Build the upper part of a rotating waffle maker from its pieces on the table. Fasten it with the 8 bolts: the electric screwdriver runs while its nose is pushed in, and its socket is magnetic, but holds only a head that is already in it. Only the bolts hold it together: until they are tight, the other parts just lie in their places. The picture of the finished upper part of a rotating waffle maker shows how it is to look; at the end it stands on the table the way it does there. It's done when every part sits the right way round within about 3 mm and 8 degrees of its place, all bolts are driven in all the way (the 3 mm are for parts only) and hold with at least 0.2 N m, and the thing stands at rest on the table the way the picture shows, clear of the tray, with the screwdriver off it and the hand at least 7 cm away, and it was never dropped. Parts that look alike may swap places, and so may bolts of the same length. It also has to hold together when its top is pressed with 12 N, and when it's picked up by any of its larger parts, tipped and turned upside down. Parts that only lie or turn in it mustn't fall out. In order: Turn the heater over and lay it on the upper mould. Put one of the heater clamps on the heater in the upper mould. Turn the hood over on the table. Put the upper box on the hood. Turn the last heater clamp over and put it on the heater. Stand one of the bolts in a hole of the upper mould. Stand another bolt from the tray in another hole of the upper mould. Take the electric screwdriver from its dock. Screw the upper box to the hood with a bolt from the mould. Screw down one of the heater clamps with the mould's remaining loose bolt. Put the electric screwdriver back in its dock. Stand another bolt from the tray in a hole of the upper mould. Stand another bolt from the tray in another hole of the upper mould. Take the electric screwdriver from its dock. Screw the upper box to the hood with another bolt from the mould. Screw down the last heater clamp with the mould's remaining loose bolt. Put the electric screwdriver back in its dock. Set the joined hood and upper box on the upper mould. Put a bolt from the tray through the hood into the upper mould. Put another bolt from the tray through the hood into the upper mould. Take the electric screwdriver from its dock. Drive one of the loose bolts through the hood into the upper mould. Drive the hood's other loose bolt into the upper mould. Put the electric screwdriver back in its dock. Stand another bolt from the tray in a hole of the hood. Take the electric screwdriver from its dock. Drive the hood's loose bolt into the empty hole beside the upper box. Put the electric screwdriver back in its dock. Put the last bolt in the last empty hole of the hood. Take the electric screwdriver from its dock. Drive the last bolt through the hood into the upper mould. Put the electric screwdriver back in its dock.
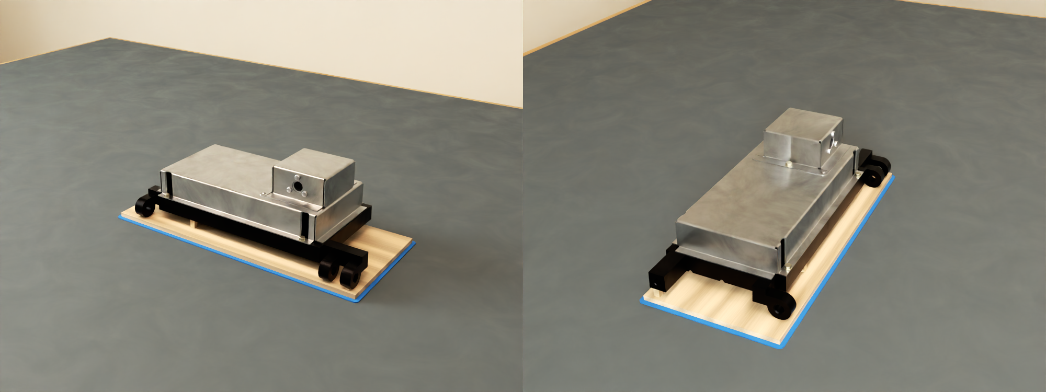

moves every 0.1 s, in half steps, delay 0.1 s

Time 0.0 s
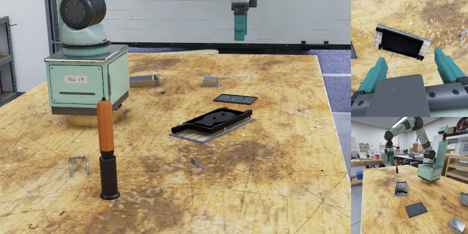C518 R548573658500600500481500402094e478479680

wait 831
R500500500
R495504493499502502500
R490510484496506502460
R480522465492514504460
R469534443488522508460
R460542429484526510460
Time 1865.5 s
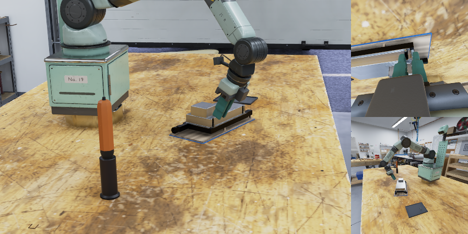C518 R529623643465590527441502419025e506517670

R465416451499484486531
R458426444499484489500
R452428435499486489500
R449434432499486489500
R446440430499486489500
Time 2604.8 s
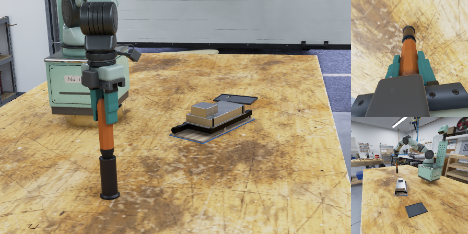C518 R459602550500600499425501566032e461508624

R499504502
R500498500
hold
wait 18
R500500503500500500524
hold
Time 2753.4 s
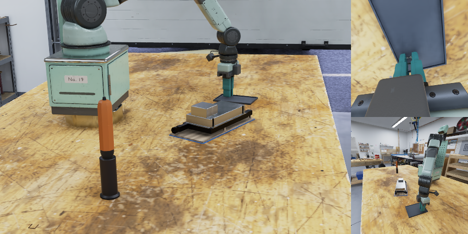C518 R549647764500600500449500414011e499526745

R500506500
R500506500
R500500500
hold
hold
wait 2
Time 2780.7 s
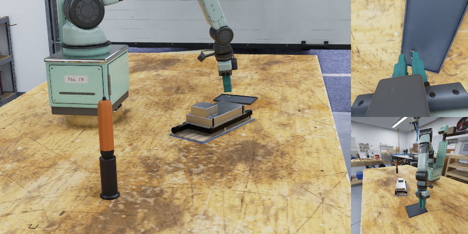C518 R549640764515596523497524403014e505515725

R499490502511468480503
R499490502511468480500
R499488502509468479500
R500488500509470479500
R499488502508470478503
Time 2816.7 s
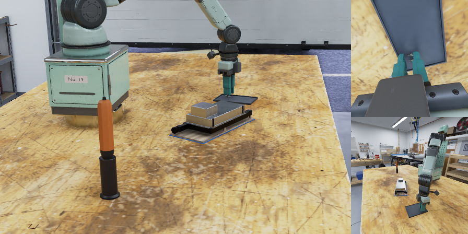C518 R550645764500600500447500415016e498525746

R498508499499500502500
R500510497
R500506497
hold
hold
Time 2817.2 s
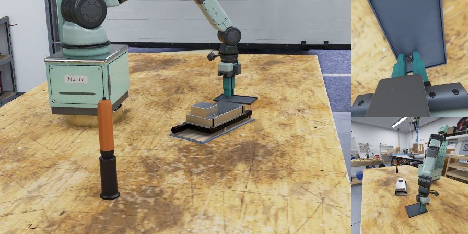C518 R549646764500600500447499415016e499526746

hold
R500502500
hold
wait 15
R500502500498500499500
R500504500
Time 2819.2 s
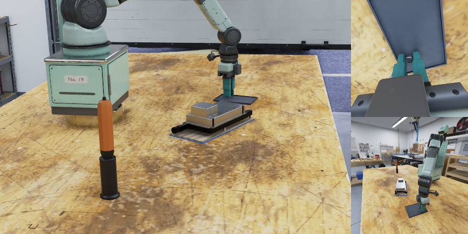C518 R549647764500600499447499415016e499527746

R499506502
R500506500
R500506500
R500506500
hold
R500500500
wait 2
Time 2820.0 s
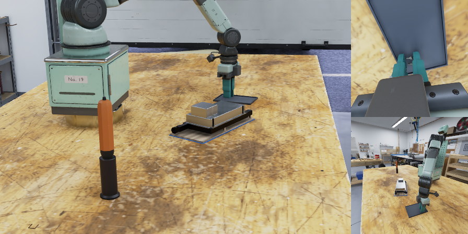C518 R549647764500600499447499415016e499527747

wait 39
R500502500
R500506497
R500508497
hold
hold
hold
hold
hold
hold
hold
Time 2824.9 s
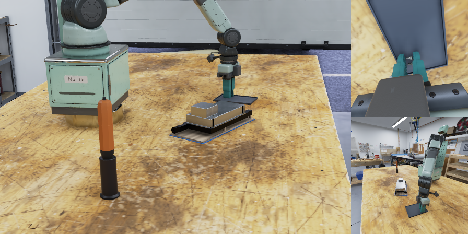C518 R549647764500600500447500415016e499527746

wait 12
R500506497500500500500
R500502500
R500500500
hold
hold
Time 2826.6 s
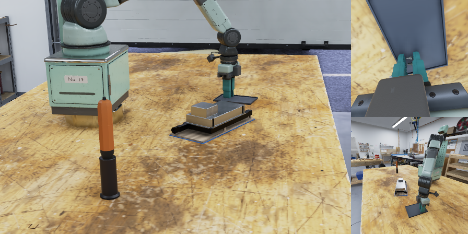C518 R549647764500600500447500415016e499527746

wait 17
R500502500
R501504498499500502500
R501506498
hold
hold
hold
hold
hold
R501506498500500500497
hold
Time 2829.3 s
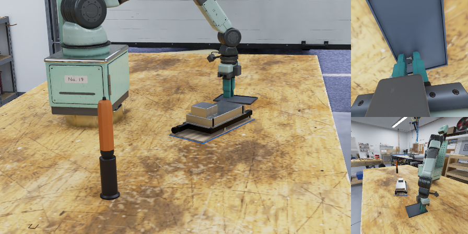C518 R549647764499600500447499415013e499527746

hold
R500506497499500502497
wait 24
R500504497
R500502497
R498496496
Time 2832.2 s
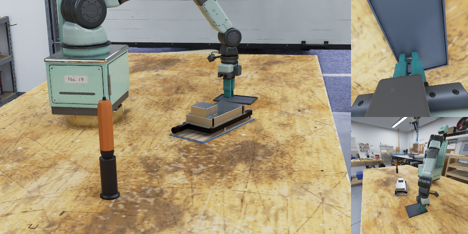C518 R550647764499600499447499415011e499528746

R493488489500500500500
R490482484501498498497
R487486479
R488494477503498500500
R488502480
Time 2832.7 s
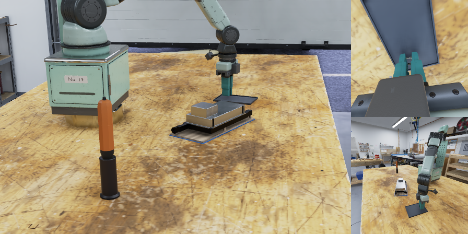C518 R547645759500600501448501414011e499522744

R493504486
hold
hold
R500500500
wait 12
R500500500501500498500
hold
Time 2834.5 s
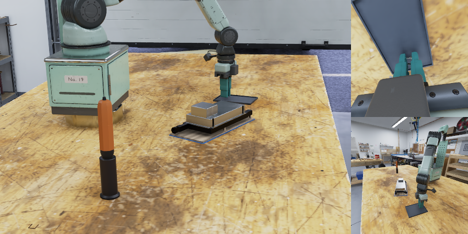C518 R546645758500600501448501414011e499521742

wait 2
R498502499
R498504499
R500506500
R500506500
R500506500
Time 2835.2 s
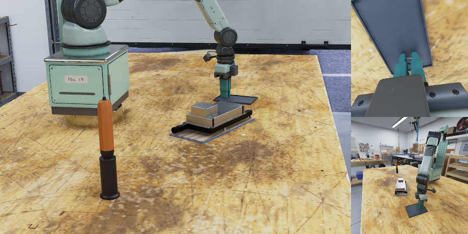C518 R546646758500600501448501414011e500522742

R500506500
R500504500
R500502500
hold
hold
hold
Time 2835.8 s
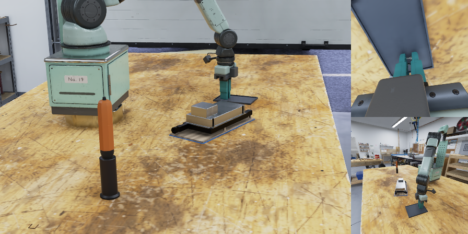C518 R546647758500600501448501414011e500523742

hold
hold
hold
hold
hold
hold
hold
hold
hold
hold
hold
hold
hold
hold
hold
hold
hold
hold
hold
hold
hold
hold
hold
hold
hold
R500500500500500500506
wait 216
R500498500
R500494500
R500488500503494500500
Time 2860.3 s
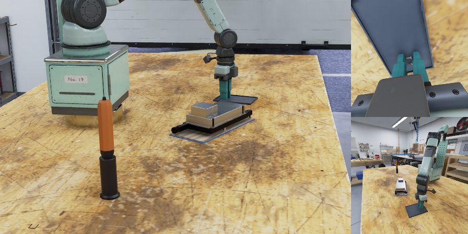C518 R546647758500600501448501414017e500522742

R499484502505486497500
R500484500509480492500
R500486500513474490500
R501488498515468489497
R498490499513466487500
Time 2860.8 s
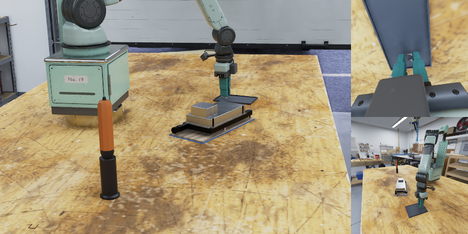C518 R546643758505599510464511407017e502516734

R497490500514468486500
R499490502513468485500
R502488501513468485500
R499488502511468483500
R500488500512468482500
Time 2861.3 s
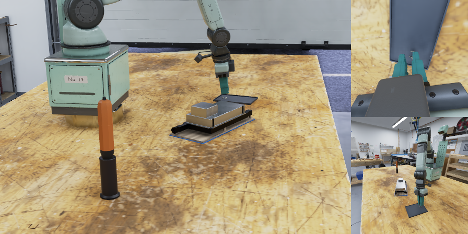C518 R546640758514596523495524403014e505513719

R499488502511468480503
R500490500511468480500
R500490503509470479497
R500490500509470479500
R499490502508470478500
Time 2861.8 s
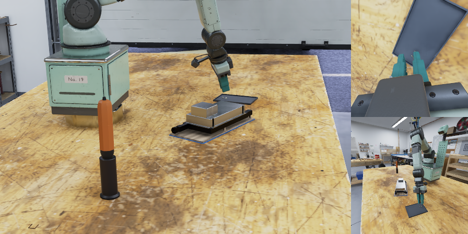C518 R546637759523590537528530409017e508513704

R500490500508472478500
R499490502508472475500
R500490503508472475500
R497490503506472474500
R499490502506472474500
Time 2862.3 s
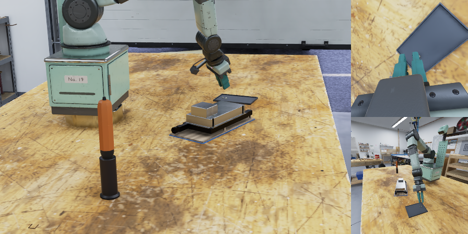C518 R545634759531581550559525423013e510516694

R499492502506474474503
R499492502506476471500
R496490505504476470500
R496492505503476471497
R497496503504478473500
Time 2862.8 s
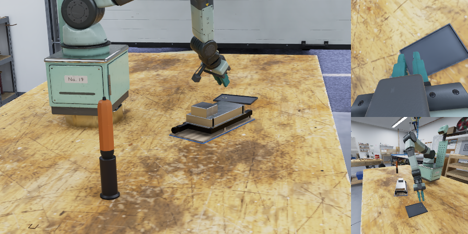C518 R545632760537571560578511439016e511519688

R499500502503484477500
R500502503501490486500
R499502504501494493500
R500502500
hold
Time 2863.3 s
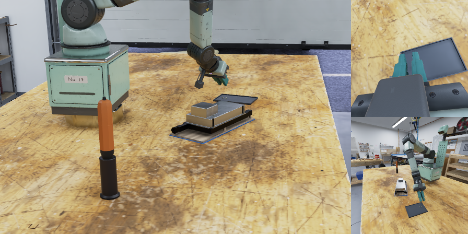C518 R545632761540564566585500448013e512521687

R500500500500500500503
R500500500500500500503
R500500500500500500503
R500500500500500500497
hold
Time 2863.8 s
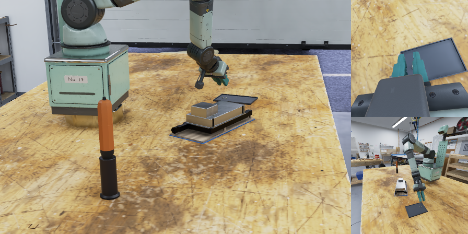C518 R545632760540564566585500448016e512521687

hold
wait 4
R500500500500500500503
hold
hold
R500500500500500500497
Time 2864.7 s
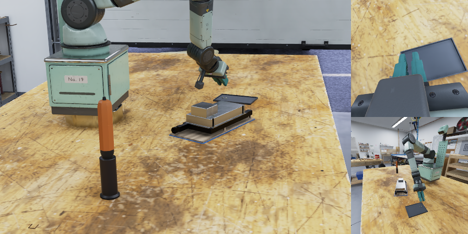C518 R544632760540564566585500448015e512521687

hold
hold
hold
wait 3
R500500500500500500503
hold
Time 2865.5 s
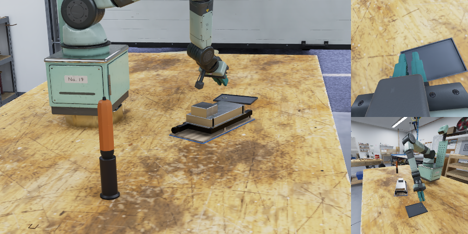C518 R544632760540564566585500448012e512521687

R500500500500500500497
hold
hold
hold
hold
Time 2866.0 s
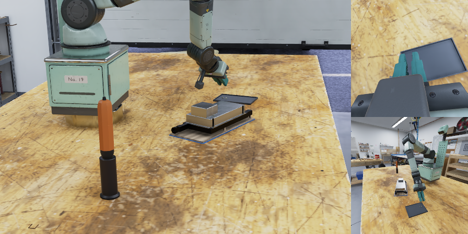C518 R544632760540564566585500448013e512521687

hold
hold
R500500500500500500503
hold
hold
R500500500500500500497
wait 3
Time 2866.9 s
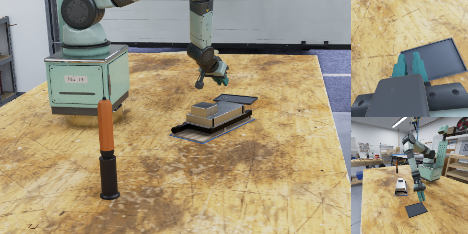C518 R544632760540564566585500448013e512521687

hold
hold
hold
R500500500500500500503
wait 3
R500500500500500500497
hold
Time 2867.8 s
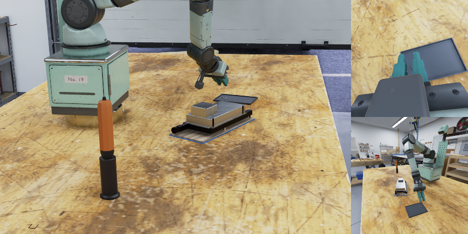C518 R544632760540564566585500448013e512521687

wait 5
R500500500500500500503
hold
hold
R500500500500500500497
hold
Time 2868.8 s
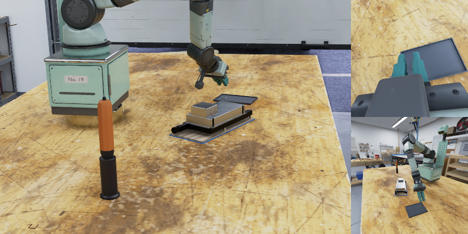C518 R544632760540564566585500448016e512521687

hold
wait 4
R500500500500500500503
hold
hold
R500500500500500500497
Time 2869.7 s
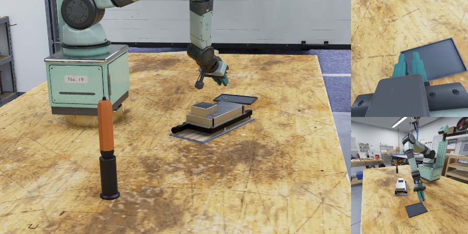C518 R544632760540564566585500448016e512521687

hold
hold
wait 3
R500500500500500500503
hold
hold
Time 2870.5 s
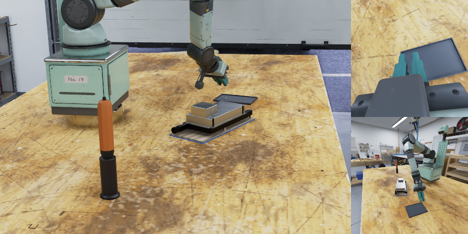C518 R544632760540564566585500448016e512521687

R500500500500500500497
hold
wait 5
R500500500500500500503
hold
hold
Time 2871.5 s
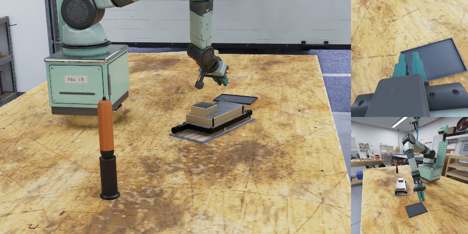C518 R544632760540564566585500448014e512521687

R500500500500500500497
hold
hold
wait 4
R500500500500500500503
hold
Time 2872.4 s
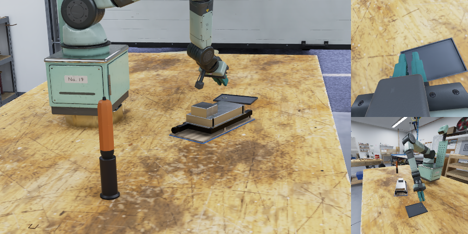C518 R544632760540564566585500448013e512521687

hold
R500500500500500500497
hold
hold
hold
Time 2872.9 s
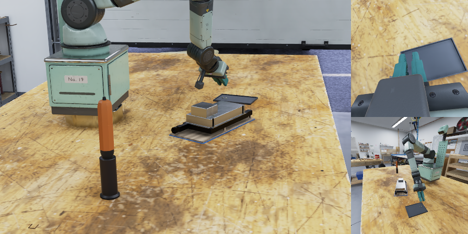C518 R544632760540564566585500448013e512521687

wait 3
R500500500500500500503
hold
hold
R500500500500500500497
hold
hold
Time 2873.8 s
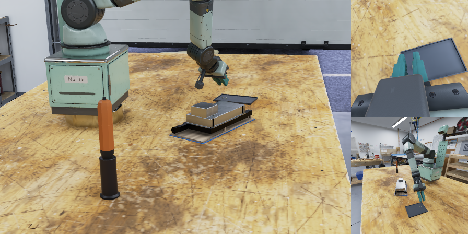C518 R544632760540564566585500448013e512521687

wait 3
R500500500500500500503
hold
R500500500500500500497
hold
hold
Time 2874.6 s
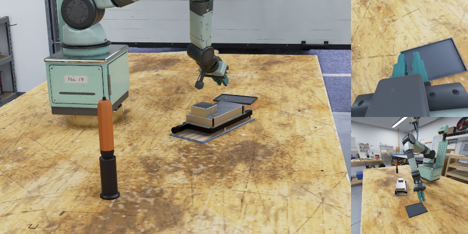C518 R544632760540564566585500448012e512521687

hold
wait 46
R500496500
R501492498499504504500
R501490498498508512500
R501494498498512519500
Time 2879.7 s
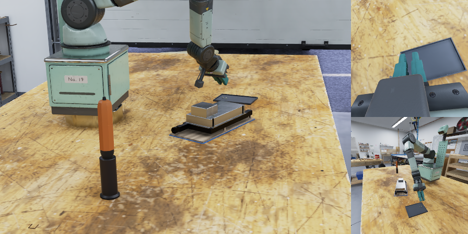C518 R545631760539566564584503446012e511520687

R503500497498518524500
R503504497497522529500
R503506497496526530500
R503506497494526529500
R500508497494526529500
